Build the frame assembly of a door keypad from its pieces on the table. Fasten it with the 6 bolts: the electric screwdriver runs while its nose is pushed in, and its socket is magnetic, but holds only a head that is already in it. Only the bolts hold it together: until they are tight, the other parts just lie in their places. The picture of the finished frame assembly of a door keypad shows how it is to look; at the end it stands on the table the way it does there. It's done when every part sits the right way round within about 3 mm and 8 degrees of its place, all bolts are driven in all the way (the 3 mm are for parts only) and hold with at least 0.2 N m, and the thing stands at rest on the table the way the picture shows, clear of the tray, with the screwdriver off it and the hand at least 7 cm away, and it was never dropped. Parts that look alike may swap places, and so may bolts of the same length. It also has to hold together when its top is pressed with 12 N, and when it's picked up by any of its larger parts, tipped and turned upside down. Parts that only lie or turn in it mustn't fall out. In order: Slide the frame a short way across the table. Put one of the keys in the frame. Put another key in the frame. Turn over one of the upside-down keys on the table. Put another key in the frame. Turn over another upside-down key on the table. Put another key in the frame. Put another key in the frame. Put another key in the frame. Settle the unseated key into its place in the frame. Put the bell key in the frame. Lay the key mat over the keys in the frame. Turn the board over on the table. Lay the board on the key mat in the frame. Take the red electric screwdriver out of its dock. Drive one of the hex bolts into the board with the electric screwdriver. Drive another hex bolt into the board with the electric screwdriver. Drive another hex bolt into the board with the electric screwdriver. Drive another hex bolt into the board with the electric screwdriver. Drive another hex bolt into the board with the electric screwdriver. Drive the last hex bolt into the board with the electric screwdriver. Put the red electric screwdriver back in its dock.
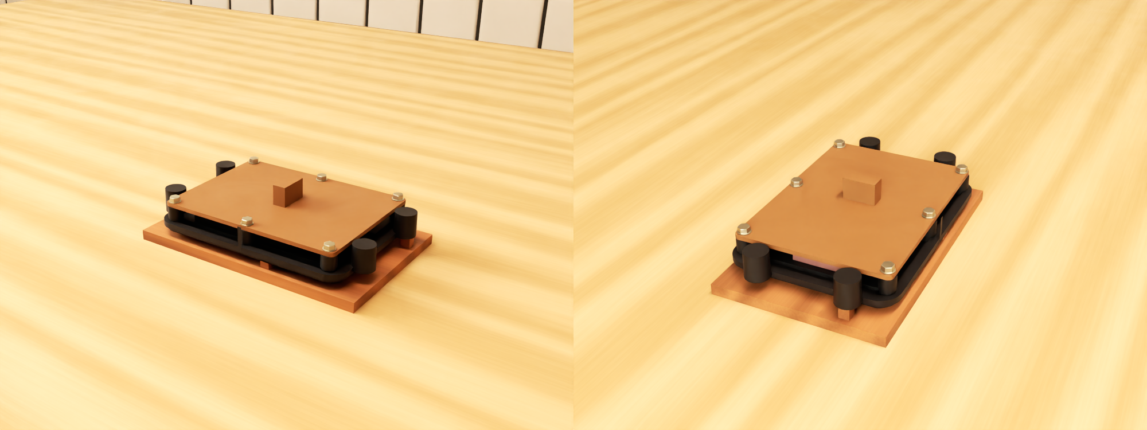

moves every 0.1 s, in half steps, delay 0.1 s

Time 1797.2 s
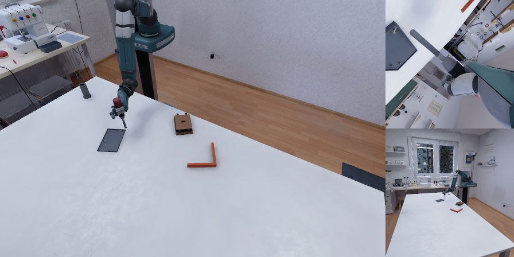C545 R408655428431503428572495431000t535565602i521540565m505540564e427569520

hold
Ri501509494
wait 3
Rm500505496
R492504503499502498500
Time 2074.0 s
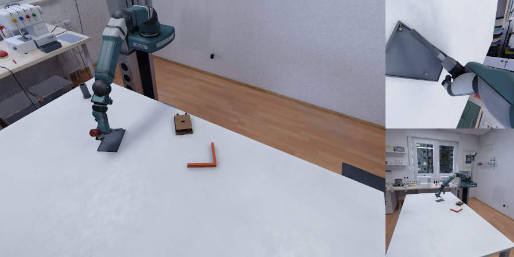C545 R393677410435571471564530429000t535565602i521540565m506540564e421581517

R523464517469490513500
R524466521469490513500i501509494
R523468524468492511500
R521468524469494513500
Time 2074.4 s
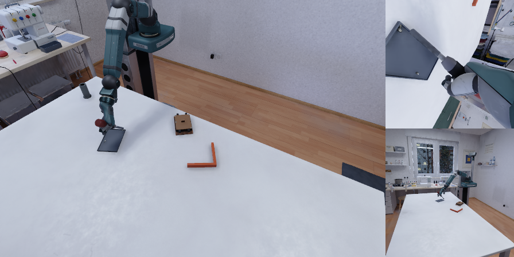C545 R397668413432555452567519428000t535565602i521540564m506540564e423570520

R520470527469494513500
R520472527469494513500m499505496
R521476529469494513500
R521478531469494513500i500509494
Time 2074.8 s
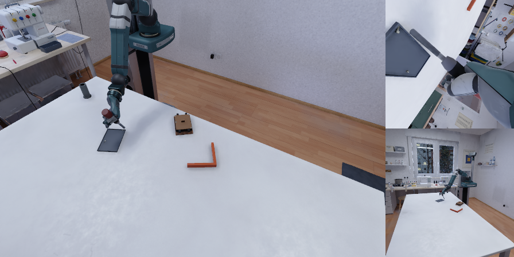C545 R402661418430535437569508428000t535565602i521540565m505540564e425565522

R520480533470496512500m500505496
R518482534470496512500
R514486529476498510500
R512492521482498508500i502509494m501505496
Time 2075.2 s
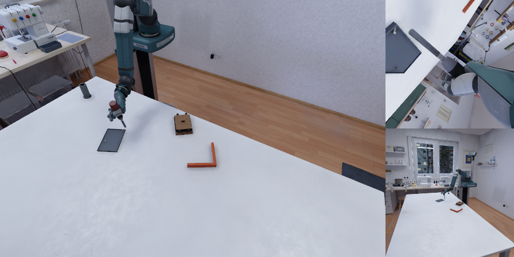C545 R406656425431513429571498430000t535565602i519540564m505540564e427566521

R506496513487500505500
R502498506494500502500
hold
hold
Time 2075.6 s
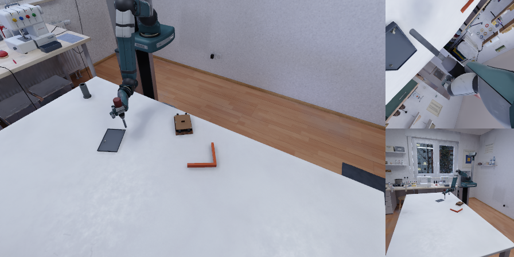C545 R408654428431503428572495431000t535565602i520540564m505540564e427569520

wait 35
Ri502509495
R487502500499502498500m500505497
R472506499497504499500
R465510497497506499500
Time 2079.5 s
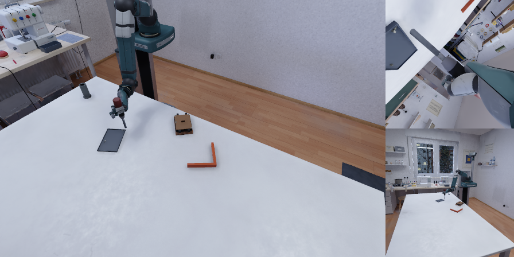C545 R407655428430502428572494430000t535565602i521540565m506540564e427569520

R467512497497506499500i501509494
R478516499
R490518501
R496518501
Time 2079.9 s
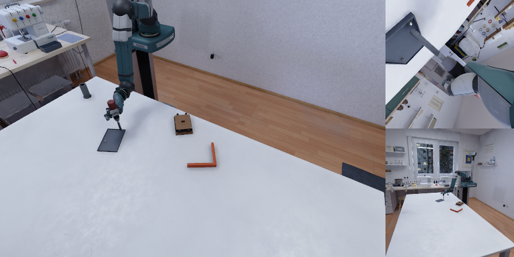C545 R401658428428501431569493428000t535565602i521540565m505540564e424573519

R499516503500500500500i501509494
R501512502m500505496
R503514501
R502514499
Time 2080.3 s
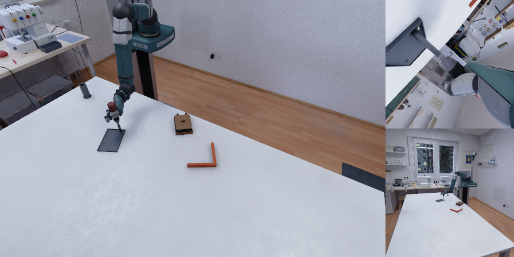C545 R400660428428501431569492428000t535565602i520540565m505540564e423576518

hold
R501504502
R501494502i501509494
R498484501501500502500
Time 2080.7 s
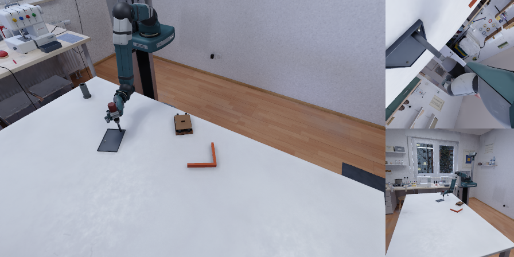C545 R400661428428502431569492428000t535565602i520540565m505540564e424576518

R497478499502500499500
R489482493506502492500m500504496
R480496490511504483500
R472508486515506476500
